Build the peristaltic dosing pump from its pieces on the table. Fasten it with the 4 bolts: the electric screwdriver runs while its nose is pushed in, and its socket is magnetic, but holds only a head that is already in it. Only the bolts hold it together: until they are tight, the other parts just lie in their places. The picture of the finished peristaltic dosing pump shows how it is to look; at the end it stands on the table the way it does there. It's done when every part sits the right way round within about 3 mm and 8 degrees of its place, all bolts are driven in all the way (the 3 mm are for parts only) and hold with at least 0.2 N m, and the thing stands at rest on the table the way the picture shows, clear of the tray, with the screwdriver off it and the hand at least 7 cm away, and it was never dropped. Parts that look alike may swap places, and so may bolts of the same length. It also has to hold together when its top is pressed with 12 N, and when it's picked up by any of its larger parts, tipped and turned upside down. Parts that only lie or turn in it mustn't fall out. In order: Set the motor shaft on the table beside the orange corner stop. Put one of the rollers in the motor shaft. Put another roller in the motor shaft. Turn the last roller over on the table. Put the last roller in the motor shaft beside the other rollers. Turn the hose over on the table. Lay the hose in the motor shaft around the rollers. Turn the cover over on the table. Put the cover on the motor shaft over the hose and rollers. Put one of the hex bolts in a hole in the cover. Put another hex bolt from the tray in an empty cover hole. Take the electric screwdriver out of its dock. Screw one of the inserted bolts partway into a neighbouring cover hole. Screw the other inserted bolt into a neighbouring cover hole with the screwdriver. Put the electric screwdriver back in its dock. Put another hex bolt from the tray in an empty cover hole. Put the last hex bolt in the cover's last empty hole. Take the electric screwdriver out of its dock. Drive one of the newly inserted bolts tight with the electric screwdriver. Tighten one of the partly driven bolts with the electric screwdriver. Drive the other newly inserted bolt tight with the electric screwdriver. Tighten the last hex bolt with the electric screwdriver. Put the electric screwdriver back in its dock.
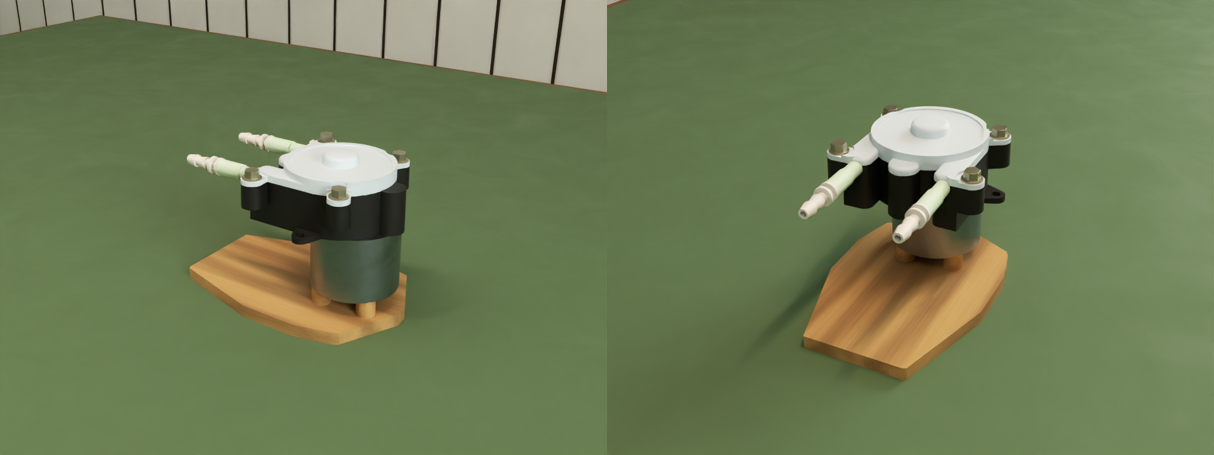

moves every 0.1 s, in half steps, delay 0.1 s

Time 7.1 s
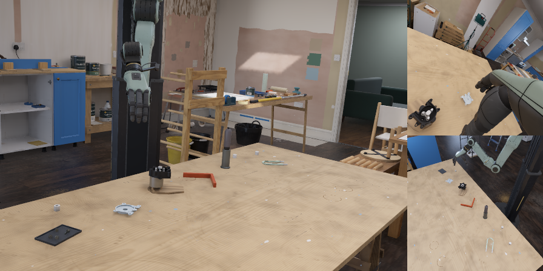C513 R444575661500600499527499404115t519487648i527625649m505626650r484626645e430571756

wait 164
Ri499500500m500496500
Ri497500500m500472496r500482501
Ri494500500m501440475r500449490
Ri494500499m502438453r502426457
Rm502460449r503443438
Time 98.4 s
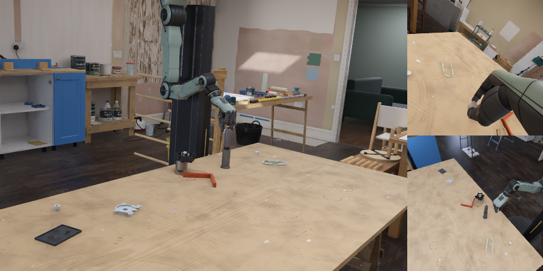C513 R533608790501600499577499436005t520540648i521574650m509554576r486551567e457577871

R451458431499518502500
R445470429501520503500
R442478425499520502500
R441484425499520502500
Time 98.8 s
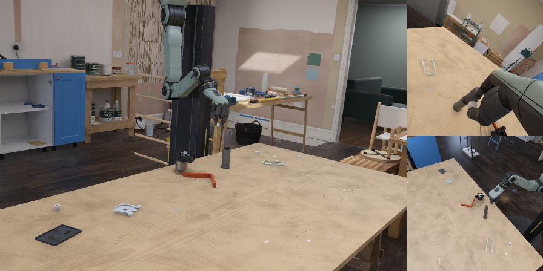C513 R522598776500600500568499426005t520540648i521574650m509554576r486551567e461576863

R442490427499520502500
R445508430499520502500
R445528435499520502500
R449546441497518501500
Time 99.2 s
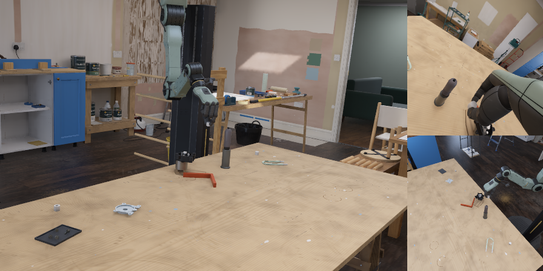C513 R509597759500600500556500417005t520540648i521574650m509554576r486551567e462575855

R454556445497516501500
R457560444497516501500
R459558444497516501500
R461552449498516499500
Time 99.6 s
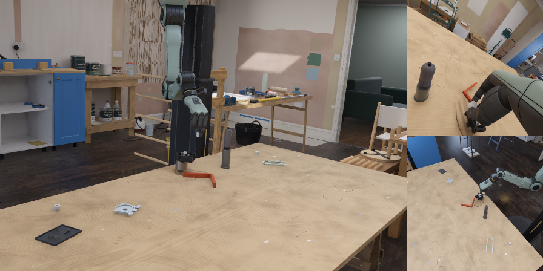C513 R499608746500600500544500410005t520540648i521574650m509554576r486551567e461574851

R467546456498514499500
R474536467497510501500
R481524476497506501500
R492514488497504501500
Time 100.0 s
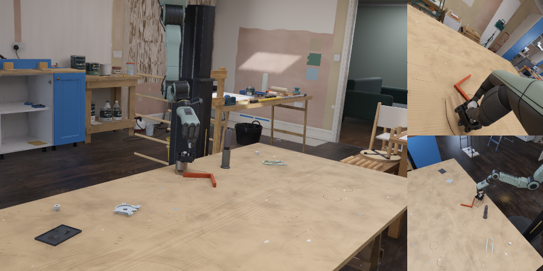C513 R491618737500600500535500406005t520540648i521574650m509554576r486551567e460573846

hold
hold
hold
hold
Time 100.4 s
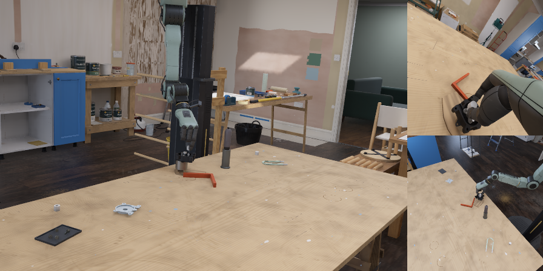C513 R490620735500600499534499406005t520540648i521574650m509554576r486551567e460573846

hold
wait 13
R500506500
R503514499
R501518498
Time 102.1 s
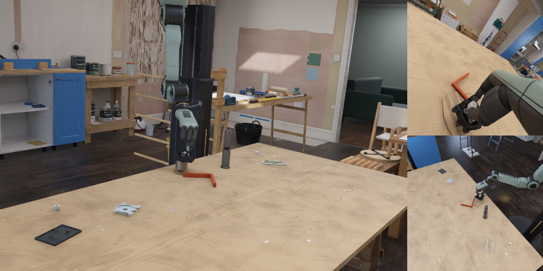C513 R490621735500600499534499406005t520540648i521574650m509554576r486551567e460573846

R496516499
R496510499
hold
hold
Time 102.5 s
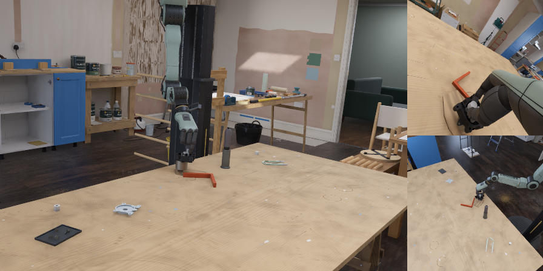C513 R490624735500600499534499406005t520540648i521574650m509554576r486551567e460573846

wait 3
R501502503
Rt501515496
R500502500
R500504500
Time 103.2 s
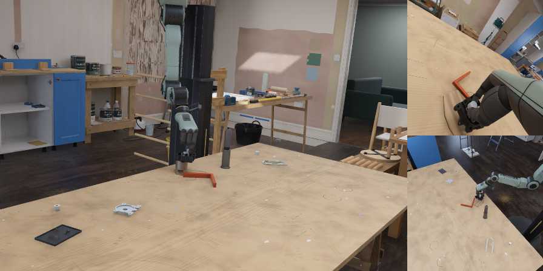C513 R490624735500600499534499406005t520540648i521574650m509554576r486551567e460573846

hold
hold
R500502500
R500504500
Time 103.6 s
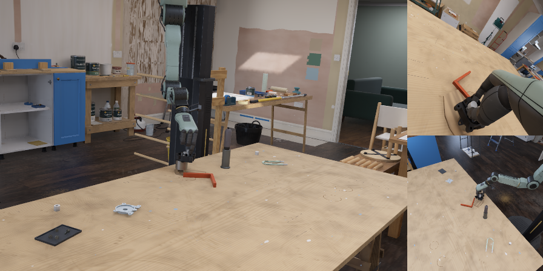C513 R490624735500600499534499406004t519540649i521574650m509554576r486551567e460573846

R500504500
hold
R502502501
R502504501
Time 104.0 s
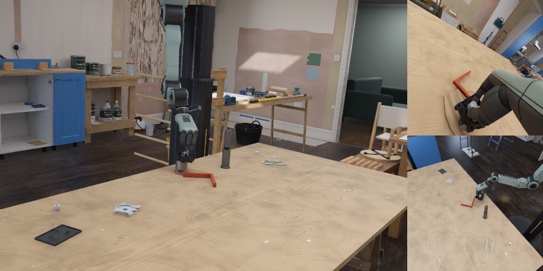C513 R490625735500600499534499406004t519540649i521574650m509554576r486551567e460573846

hold
R500500500
hold
hold
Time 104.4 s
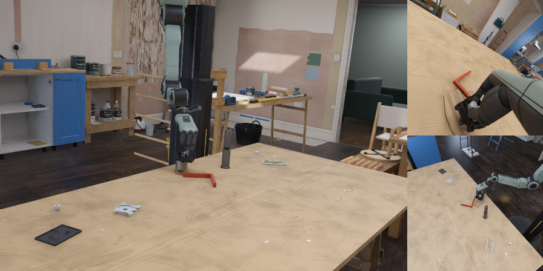C513 R490626735500600499534499406004t519540649i521574650m509554576r486551567e460573846

Rt502515495
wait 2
Rt502511497i502489497
Rt501504499i501496499
Rt500499500i500501500
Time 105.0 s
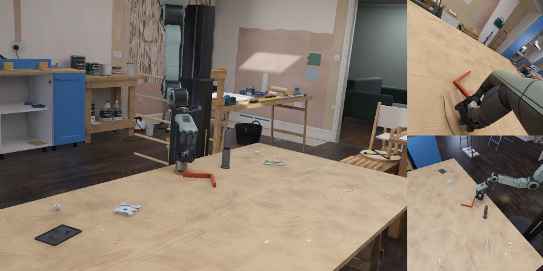C513 R490626735500600499534499406005t519540649i521574650m509554576r486551567e460573846

hold
Rt500499500i500501500
Rt500499500i499501500
Rt500497500i499504500
Rt501491500i499508500m500499503r500499503
Rt501489500i499510500m500500505r500499506
Rt502488501i499511501m500497507r500499507
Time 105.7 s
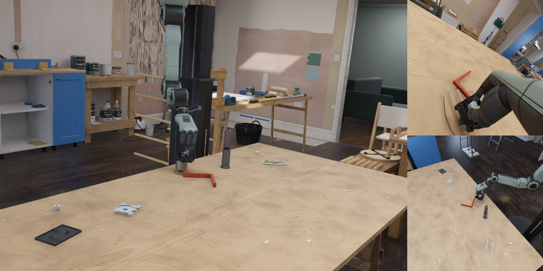C513 R490625735499600499534499406008t518538648i521576649m509554576r486551568e460573846

Rt501494500i499505500m499499509r501499507
Rt500501500m499500509r501498507
Rt500504500
Rt500513498i501490498m500501501r500500501
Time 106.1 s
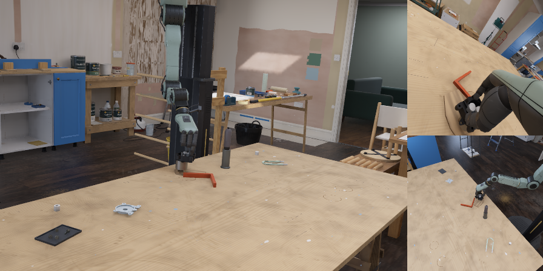C513 R490626735500600499534499406022t520528648i519586650m508552587r487549577e460573846

R500494500i501489499m500500497r500501497
Rt500513497i501489498m500500496r500500496
R501504498t501508498i501494499m500500496r500500496
Rt499491502i499504502m500500503r500499503
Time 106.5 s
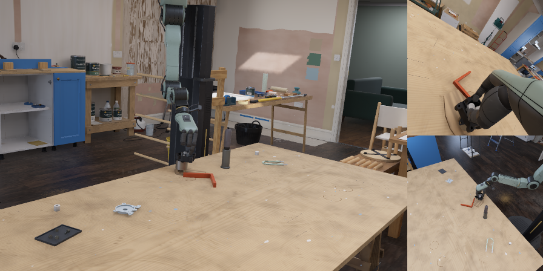C513 R490625735500600499534499406006t520540647i521577648m508552586r487549576e460573846

Ri499506502m500500503
Rt499490502i499507502
Ri499506501m500501502
hold
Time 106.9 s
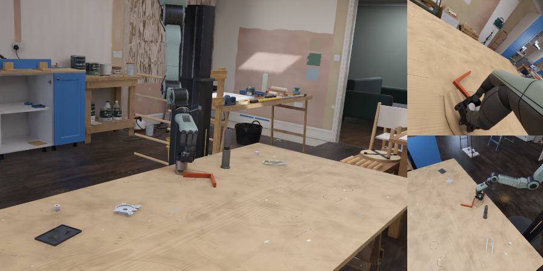C513 R490625735500600499534499406015t519532648i520579650m508552588r487548579e460573846

Ri499504501
Rm500500501
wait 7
Ri499500500
hold
Ri500500499
hold
hold
R500496500i500499500
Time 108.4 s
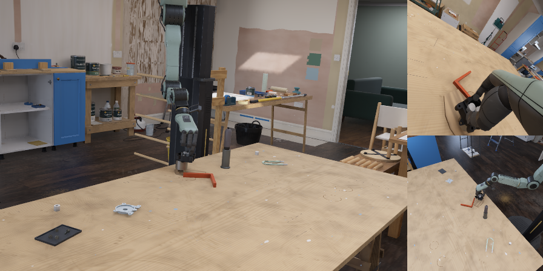C513 R491625735500600499534499406018t519531648i520582650m508553590r487548579e460573846

hold
R500502500
hold
hold
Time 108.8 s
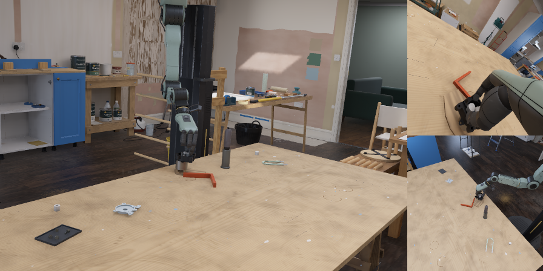C513 R490625735500600499534499406018t519531648i520582650m508553590r487548579e460573846

hold
hold
Ri500499500
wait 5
Ri500498501
hold
hold
hold
hold
Ri500499499
hold
hold
hold
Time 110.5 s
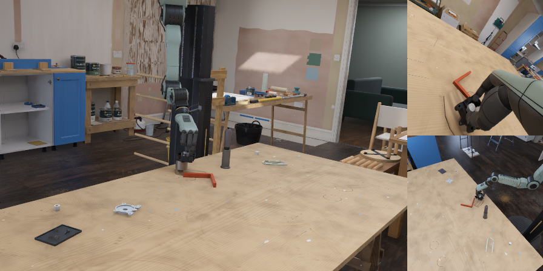C513 R491625735500600499534499406017t519531648i520581650m508553590r487548579e460573846

hold
hold
hold
Ri500500499
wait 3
R500496500
Ri500499501
R500502500i500500501
hold
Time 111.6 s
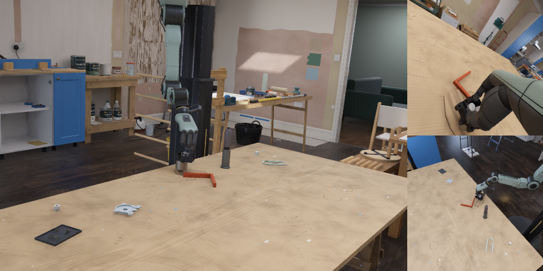C513 R490625735500600499534499406017t519531648i520581649m508553590r487548579e460573846

hold
R500492500
R501474503
R511458517503500499500
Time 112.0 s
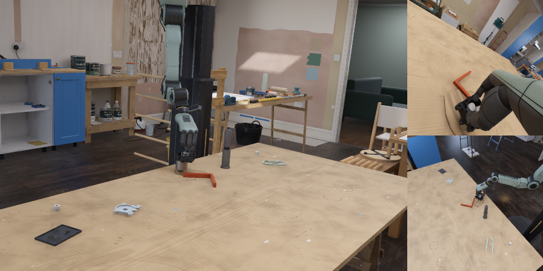C513 R490625735500600499534499406017t519531648i520581650m508553590r487548579e460573846

R526452539
R539452557503500499500i500501500
R547454569505502498500
R549458574
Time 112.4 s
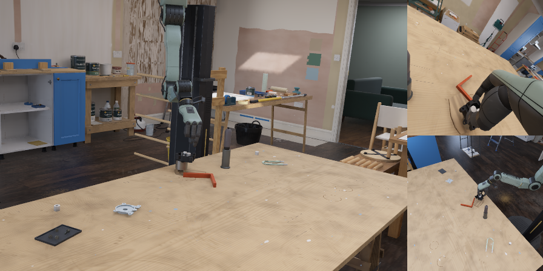C513 R495615743500600500534500406017t519531648i520581650m508553590r487548579e461574851

R551462576505500498500
R551470576t500499500
R554484580505500498500
R557500583
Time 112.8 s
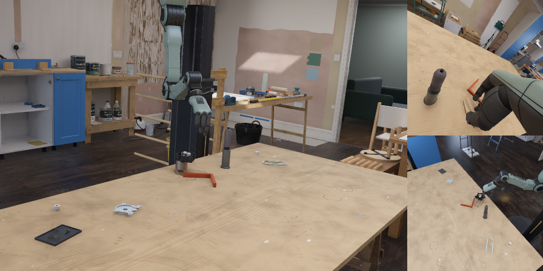C513 R506606760502600502533501405018t519531648i520582650m508553590r487548579e460576861

R555512582503500497500
R554522580i499501500
R552530577501498496500
R549540574t501499500
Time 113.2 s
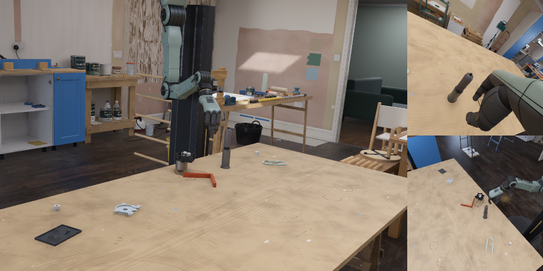C513 R518608778503600504532503405019t519530648i520582650m508553590r487548579e457577870

R544552570501498496500
R542560565500498496500
R541566562500498496500
R539566561500498496500i500501500
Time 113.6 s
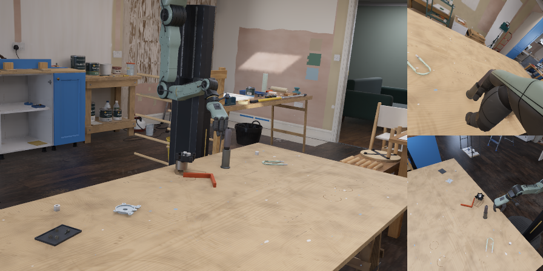C513 R529619793505600503534501406020t520529648i520583650m508553590r487548579e451577877

R538564559500500496500
R534556551500500496500
R529544543500498496500
R517530530
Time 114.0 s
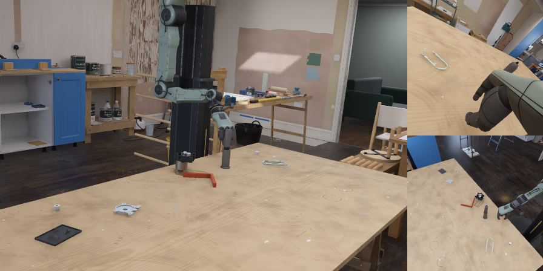C513 R537633806507600503534500406020t520529648i520583650m508553590r487548579e447577879

R506514513
hold
hold
hold
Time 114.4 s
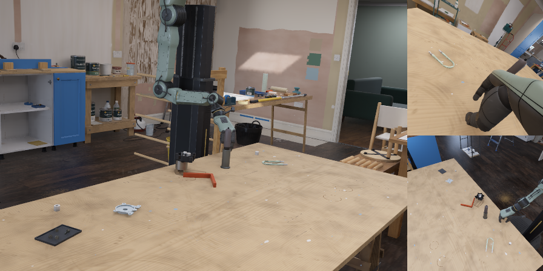C513 R540637810509600502535499406020t520529648i520583650m508553590r487548579e447576879

B497500500
B487500500
B474500500
B462500500
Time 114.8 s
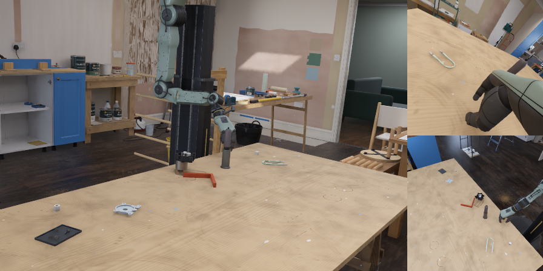C513 R541637811509600503535500406020t520529648i520583650m508553590r487548579e448576881

B454500500
B449500500
B450500500
B454500500
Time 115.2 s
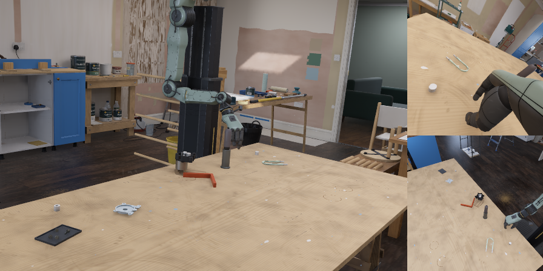C513 R553637827509600503535499406020t520529648i520583650m508553590r487548579e460576896

B461500500
B472500500
B486500500
R497500497
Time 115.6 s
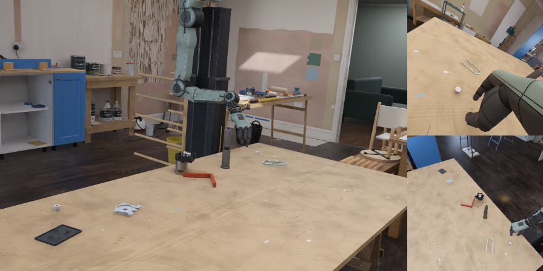C513 R564637840508600502535499406020t520529648i520583650m508553590r487548579e471576909

hold
hold
hold
hold
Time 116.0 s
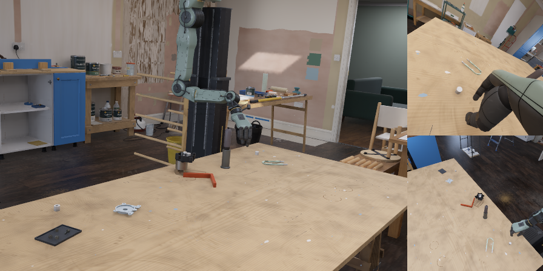C513 R564637840509600503535500406020t520529648i520583650m508553590r487548579e471576910

hold
hold
hold
hold
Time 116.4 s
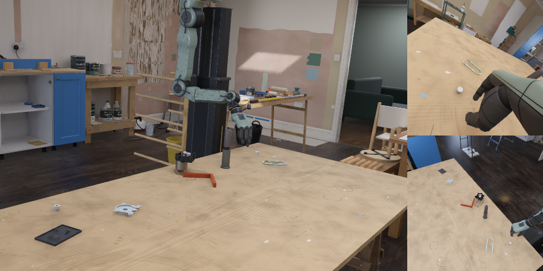C513 R565637841509600503535499406020t520529648i520583650m508553590r487548579e471576910

hold
hold
R509500493
R519500484
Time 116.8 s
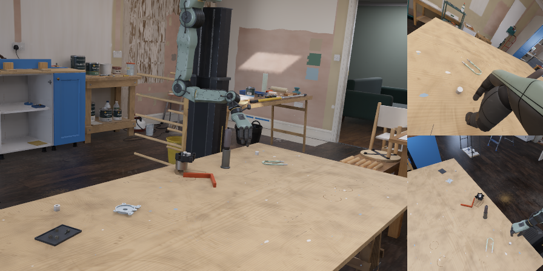C513 R565637841509600503535499406020t520529648i520583650m508553590r487548579e471576910

R527498478
R532498476
R528500481
R523498485497498501500
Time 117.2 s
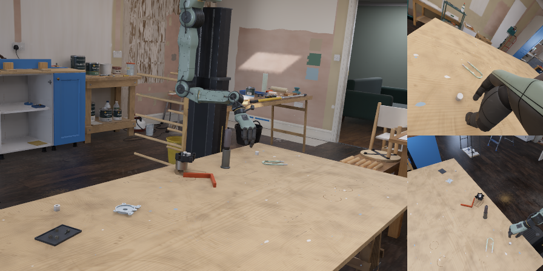C513 R570637836509600503535500406020t520529648i520583650m508553590r487548579e477577906

R512498492
R503498497500500500500
R500500500
hold
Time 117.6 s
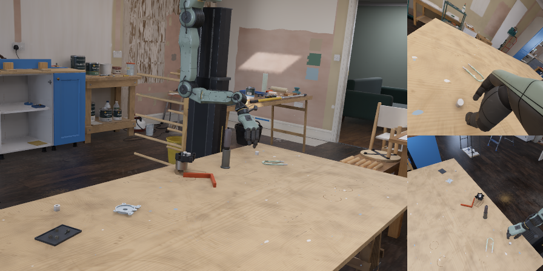C513 R573637834508600502535499406020t520529648i520583650m508553590r487548579e481577904

hold
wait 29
R504502501499496502500
R510508502499488504500
R516512502496482505500
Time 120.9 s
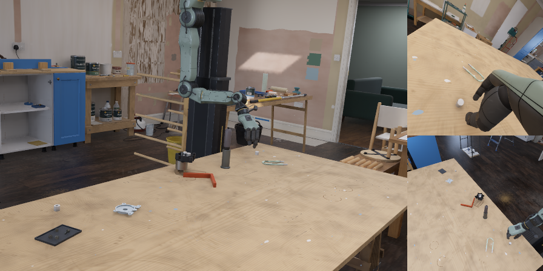C513 R573637834508600502536499407020t520529648i520583650m508553590r487548579e481577904

R519514501495480507500
R516512502497482508500
R512508502498486506500
R508504501497490503500
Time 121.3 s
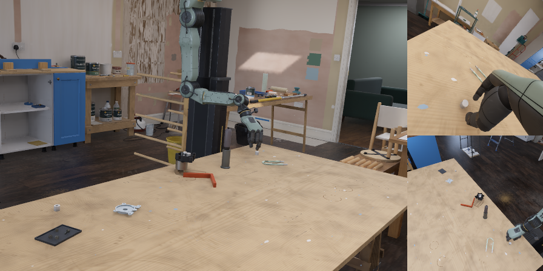C513 R577640835502600500549499413020t520529648i520583650m508553590r487548579e484577902

hold
hold
hold
hold
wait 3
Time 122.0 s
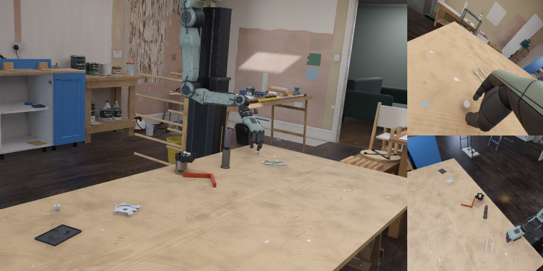C513 R578640835501600499553499415020t520529648i520583650m508553590r487548579e484577902

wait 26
R506508500
R516522502502500501500
R517528500
R511524500
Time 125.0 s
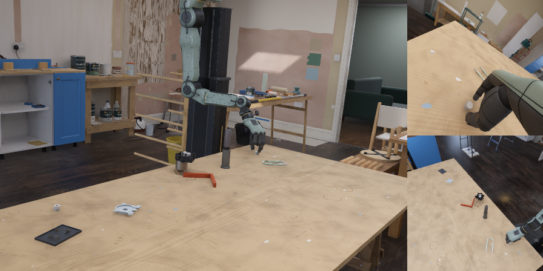C513 R580643835500600500553500415020t520529648i520583650m508553590r487548579e486577901

R504514500
hold
R499500502
hold
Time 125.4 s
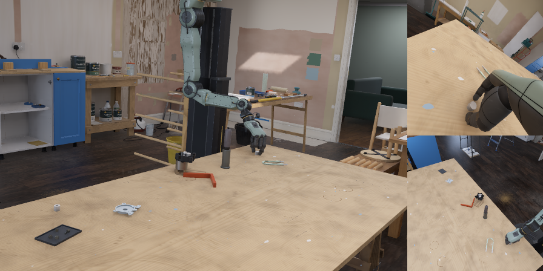C513 R581646835500600500553500415020t520529648i520583650m508553590r487548579e488577900

Ri500498500
Rt500504500i501495500
Ri501494500
Rt500504500i501494500
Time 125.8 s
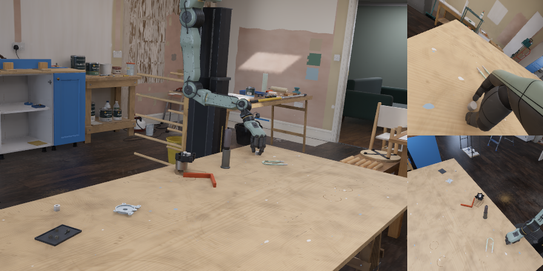C513 R581646835500600500553499415017t520531648i521580650m508553590r487548579e487577900

Rt499504500i500494500
Ri500494500
Rt499503500i500494500
Rt500504500i501494500
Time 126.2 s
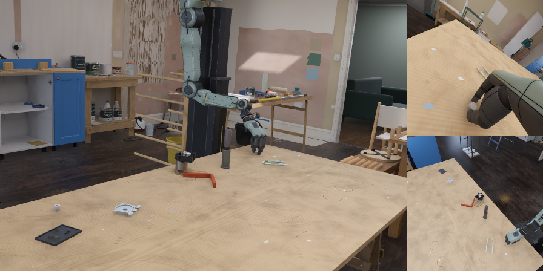C513 R581646835500600500553499415009t519535648i521573650m508553590r487548579e487577900

Rt500501500i500498499
Rt501506498i501493497m500500498r500500499
Rt502512496i502487495m500499496r500500496
Rt502515496i503485495
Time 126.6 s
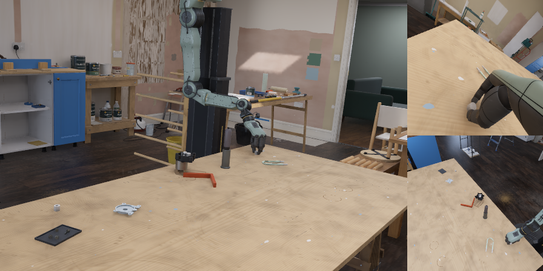C513 R581646835500600500553499415007t519536648i521571650m508553589r487548579e487577900

Rm500500496r500500496
Rm500500496r500500497
Rm500500496r500500497
Rm500500496r500501497
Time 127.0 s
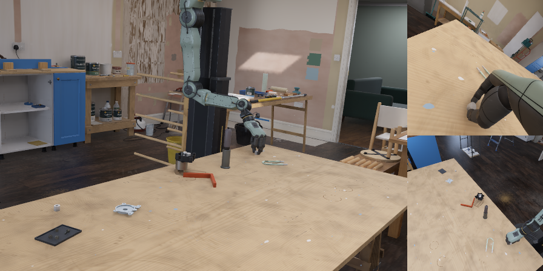C513 R581646835500600500553499415006t519537648i522570650m508552583r487548574e487577900

Rm500500496r500501497
Rm500500496r500501497
Rm500500496r500501497
Rm500501497
